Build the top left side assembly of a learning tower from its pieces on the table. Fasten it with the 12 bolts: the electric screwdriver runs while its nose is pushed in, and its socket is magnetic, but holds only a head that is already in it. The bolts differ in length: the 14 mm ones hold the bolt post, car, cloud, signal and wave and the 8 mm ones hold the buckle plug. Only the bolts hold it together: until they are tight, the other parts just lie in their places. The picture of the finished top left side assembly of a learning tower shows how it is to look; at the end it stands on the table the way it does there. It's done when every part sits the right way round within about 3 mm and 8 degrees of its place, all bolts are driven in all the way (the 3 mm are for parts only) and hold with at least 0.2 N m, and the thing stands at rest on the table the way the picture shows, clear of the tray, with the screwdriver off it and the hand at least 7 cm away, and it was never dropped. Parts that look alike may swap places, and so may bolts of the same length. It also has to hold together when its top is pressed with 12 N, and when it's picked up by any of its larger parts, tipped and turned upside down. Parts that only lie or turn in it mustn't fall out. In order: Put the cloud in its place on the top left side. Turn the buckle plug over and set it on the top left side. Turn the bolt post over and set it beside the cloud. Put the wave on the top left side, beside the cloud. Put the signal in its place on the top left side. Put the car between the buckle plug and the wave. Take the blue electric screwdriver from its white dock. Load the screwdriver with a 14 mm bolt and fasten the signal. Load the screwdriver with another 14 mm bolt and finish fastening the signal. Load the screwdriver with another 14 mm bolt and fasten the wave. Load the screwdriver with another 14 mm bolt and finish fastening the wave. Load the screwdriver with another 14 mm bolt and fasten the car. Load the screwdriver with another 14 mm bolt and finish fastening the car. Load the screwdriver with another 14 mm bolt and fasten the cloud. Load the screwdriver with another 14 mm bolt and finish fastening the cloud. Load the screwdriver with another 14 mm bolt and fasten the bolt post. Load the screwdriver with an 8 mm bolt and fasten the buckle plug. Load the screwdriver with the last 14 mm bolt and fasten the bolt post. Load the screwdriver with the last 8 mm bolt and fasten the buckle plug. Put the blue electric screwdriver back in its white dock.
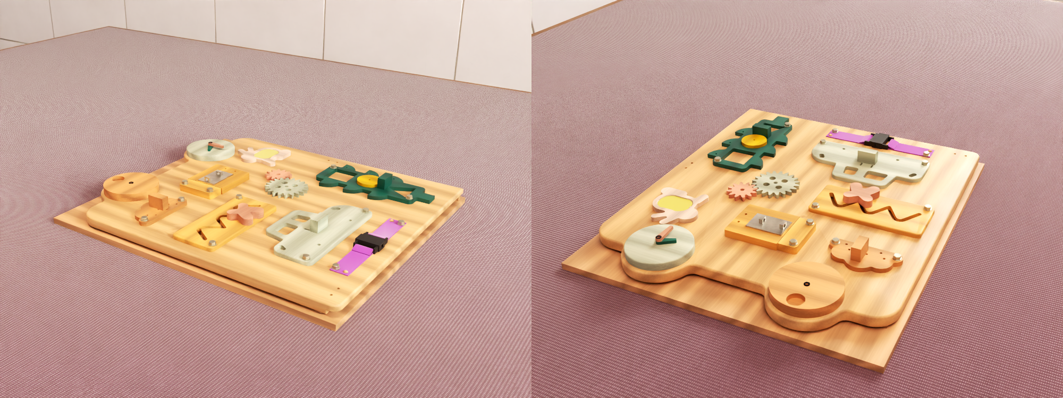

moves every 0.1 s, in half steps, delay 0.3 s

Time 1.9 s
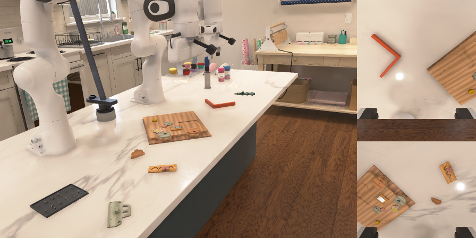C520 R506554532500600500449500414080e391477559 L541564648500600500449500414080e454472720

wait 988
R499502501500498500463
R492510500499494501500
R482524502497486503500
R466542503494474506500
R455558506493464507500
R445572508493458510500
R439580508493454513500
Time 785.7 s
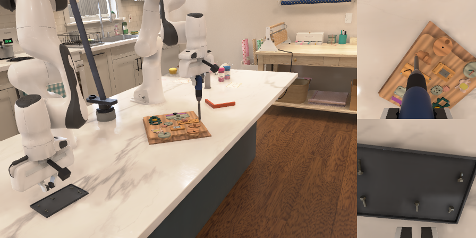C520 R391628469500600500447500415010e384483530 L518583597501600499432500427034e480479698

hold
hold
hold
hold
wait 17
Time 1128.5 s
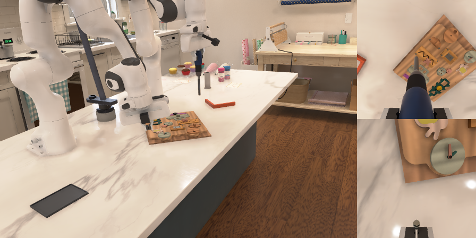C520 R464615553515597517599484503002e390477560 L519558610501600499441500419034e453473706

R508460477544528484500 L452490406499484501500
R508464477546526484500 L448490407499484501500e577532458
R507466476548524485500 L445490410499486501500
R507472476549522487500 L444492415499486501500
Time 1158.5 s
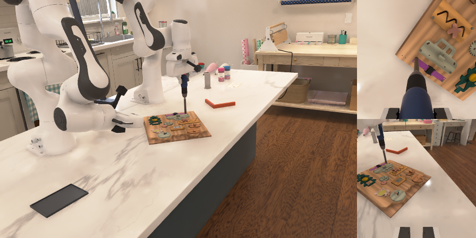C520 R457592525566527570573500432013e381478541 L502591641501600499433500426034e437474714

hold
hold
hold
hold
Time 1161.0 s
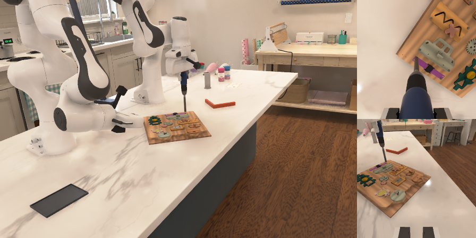C520 R457592525566527570573500432013e381478541 L502587641502600499432500426034e433475717

L500488500
hold
L500498500
hold
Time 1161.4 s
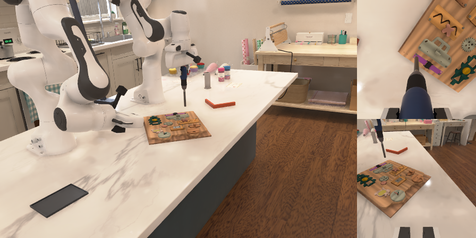C520 R457592525566527570573500432013e381478541 L502581641501600499432500426034e429476720

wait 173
L503498503
L510496510
L520492522
L536488540e486506503
L549486556
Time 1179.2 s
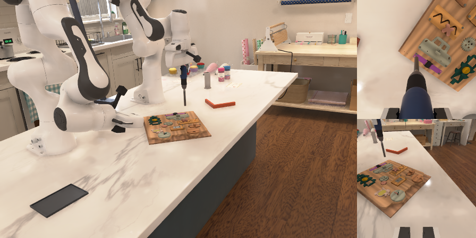C520 R457592525566527570573500432013e381478541 L502580641501600499432500426034e429476720

L556484568
L558482576
L558480581
L556480583
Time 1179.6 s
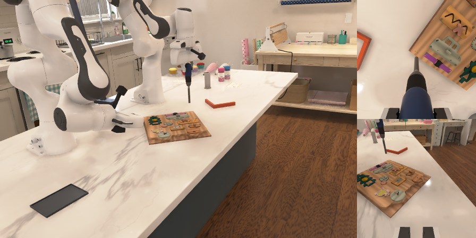C520 R457592525566527570573500432013e381478541 L509578649501600499432500427034e427477720

L552480584
L549480587
L547480590e493504493
L542480591
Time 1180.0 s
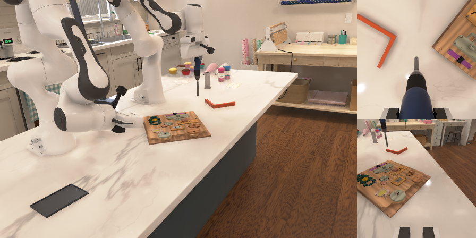C520 R457592525566527570573500432013e381478541 L522574666501600498432500427034e425478722

L540478591
L538478590
L535478593
L531480594
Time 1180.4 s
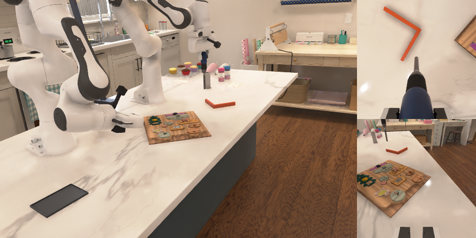C520 R457592525566527570573500432013e381478541 L532570685501600498432500427034e424478721

L527480596
L526480597
L521480599
L518480599e514494491
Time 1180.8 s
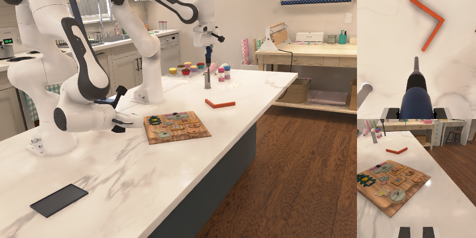C520 R457592525566527570573500432013e381478541 L539566705501600499432500427034e425478721

L516480599
L511482600
L507482602
L503482600
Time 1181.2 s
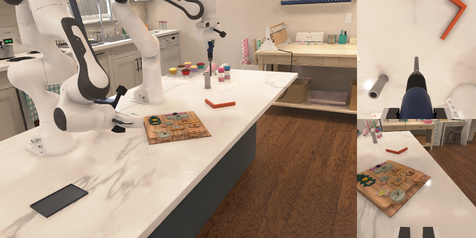C520 R457592525566527570573500431013e381478541 L544562726501600499432500427034e428477720

L500482600
L497482600
L493484599
L489488592
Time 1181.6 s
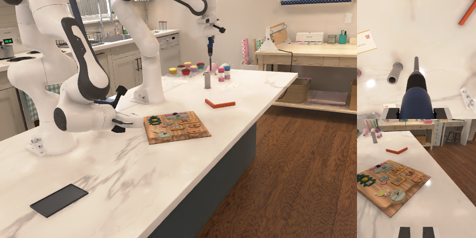C520 R457592525566527570573500432013e381478541 L545559747501600499432500427034e431475721

L488496575
L491506555
L496516533
L499520516
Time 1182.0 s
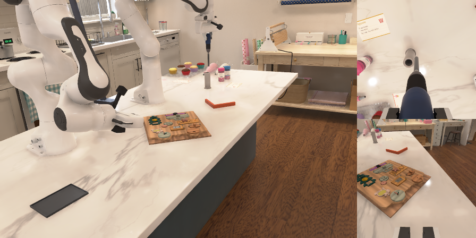C520 R457592525566527570573500432013e381478541 L544556768501600499432500427034e435474723

L499518504
L500510500
hold
L500500500
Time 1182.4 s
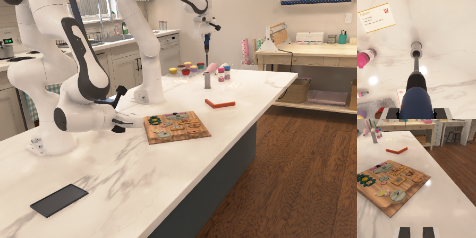C520 R457592525566527570573500432013e381478541 L542559776501600499432500426034e438474724

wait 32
L500500500
L500506500
L499514499
L499524499
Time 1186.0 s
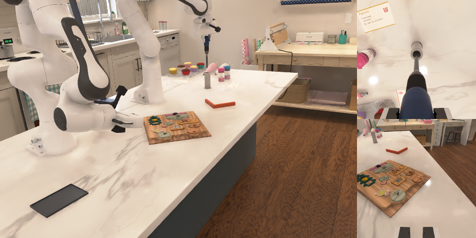C520 R457592525566527570573500432013e381478541 L542560776501600499432501426034e439474725

L500534500
L499544501
L497550500
L499554499
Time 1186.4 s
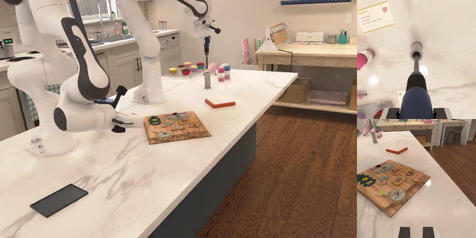C520 R457592525566527570573500432013e381478541 L542563776502600500432501426034e440473725

L500558497
L500558500
L500556500
L500550500
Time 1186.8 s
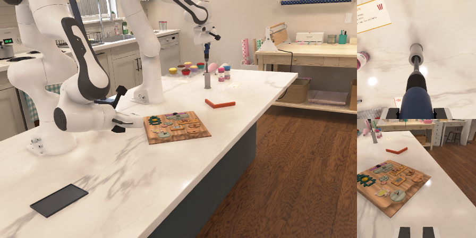C520 R457592525566527570573500432013e381478541 L542574776501600499432500426034e445473727

L500542500
L499532501
L499522501
L500516500
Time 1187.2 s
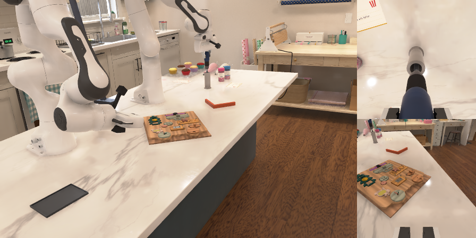C520 R457592525566527570573500432013e381478541 L542587776501600499432500426034e453472729

L500512500
L500508500
hold
L500502500500500500500
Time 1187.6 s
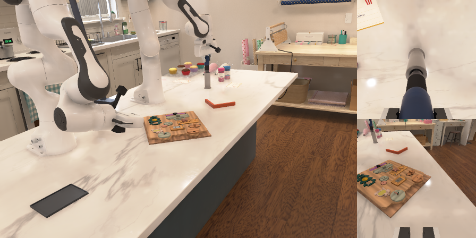C520 R457592525566527570573500432013e381478541 L542592776502600499432501426034e458472730

hold
hold
hold
hold
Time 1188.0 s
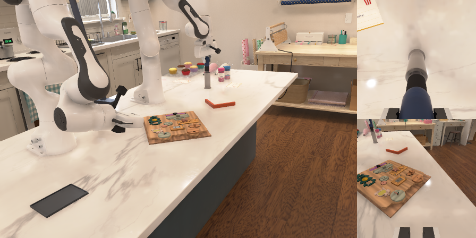C520 R457592525566527570573500432013e381478541 L542593776502600499432501426034e459472730

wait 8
L500500500500500500530
hold
hold
hold
hold
hold
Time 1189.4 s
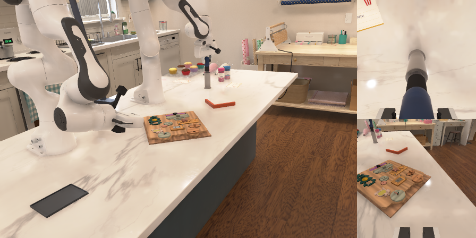C520 R457592525566527570573500432013e381478541 L542594776503600499432501426050e459472730

hold
L500494500
L500486500
L500476500
L500466500
L500456500
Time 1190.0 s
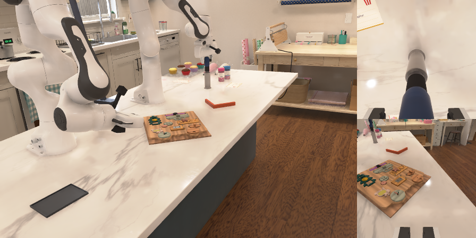C520 R457592525566527570573500432013e381478541 L542593776502600499432501426064e458472730

L500448500
L500444500
L500450500
L500464500
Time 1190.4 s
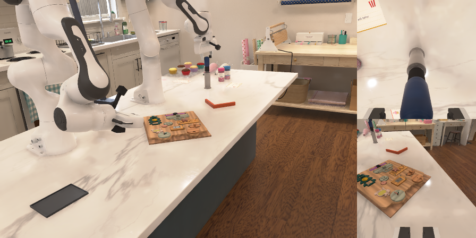C520 R457592525566527570573500432013e381478541 L542586776502600499432501426064e453472729

L499480501
L500490503
hold
hold
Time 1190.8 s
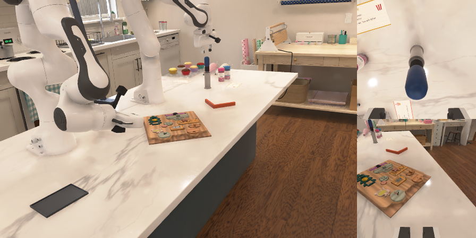C520 R457592525566527570573500432013e381478541 L542576776502600499432501426064e445473727

hold
hold
hold
hold
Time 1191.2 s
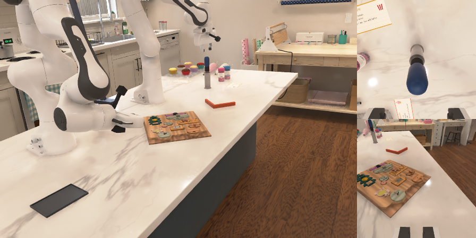C520 R457592525566527570573500432013e381478541 L542575776502600499432501426064e445473727

hold
hold
hold
hold
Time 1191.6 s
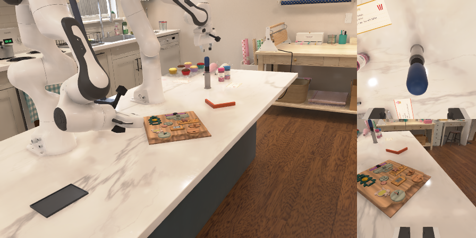C520 R457592525566527570573500432013e381478541 L542575776502600499432501426064e445473727

hold
hold
hold
hold
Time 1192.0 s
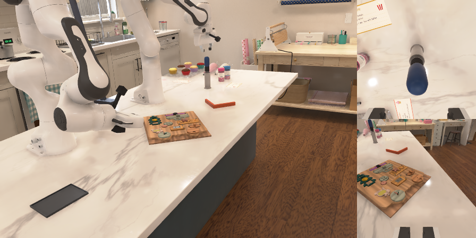C520 R457592525566527570573500432013e381478541 L542575776502600499432501426064e445473727

done
